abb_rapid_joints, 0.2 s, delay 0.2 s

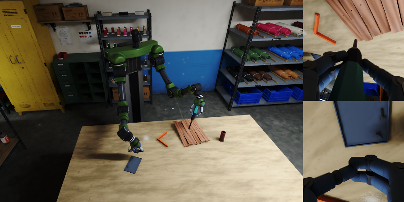R joints 26 33 73 43 -83 129, 672 -402 833, 4 18 -98, -85 -51 -13, 0, tips 0 -3 128, 12 2 129, -12 3 130. L joints 0 42 88 4 -91 -134, 736 147 1012, 11 -51 -85, 84 51 -20, 18, tips 0 18 144, 12 -18 146, -12 -17 146. Torso joints 538. Base. Camera 1522 -848 2000, -68 47 -57, 57 82 -1
T_ROB_R: MoveAbsJ [26.3,33.5,72.5,42.6,-83.0,128.8], vmax, fine, tool0;
T_ROB_R: g_MoveTo 0.0;
T_ROB_R: Set_thumb [0.0,-3.3,127.6];
T_ROB_R: Set_index [11.5,2.1,129.5];
T_ROB_R: Set_middle [-11.5,2.5,129.8];
T_ROB_L: MoveAbsJ [0.4,42.3,87.8,3.9,-91.1,-134.4], vmax, fine, tool0;
T_ROB_L: g_MoveTo 18.4;
T_ROB_L: Set_thumb [0.0,18.1,144.3];
T_ROB_L: Set_index [11.5,-17.6,146.4];
T_ROB_L: Set_middle [-11.5,-17.1,145.9];
Set_torso [537.6];
Set_base [0.0,0.0,0.0];

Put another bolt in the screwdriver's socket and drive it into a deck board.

T_ROB_R: MoveAbsJ [24.9,32.0,73.7,53.5,-87.8,125.9], vmax, fine, tool0;
T_ROB_R: g_MoveTo 0.3;
T_ROB_R: Set_thumb [0.0,2.3,123.9];
T_ROB_R: Set_index [11.5,-1.6,127.4];
T_ROB_R: Set_middle [-11.5,-1.9,127.2];
T_ROB_L: MoveAbsJ [-6.7,38.6,89.8,10.3,-87.2,-130.7], vmax, fine, tool0;
T_ROB_L: g_MoveTo 3.0;
T_ROB_L: Set_thumb [0.0,-5.0,134.2];
T_ROB_L: Set_index [11.5,4.3,136.5];
T_ROB_L: Set_middle [-11.5,2.6,137.2];
Set_base [0.1,0.1,0.0];
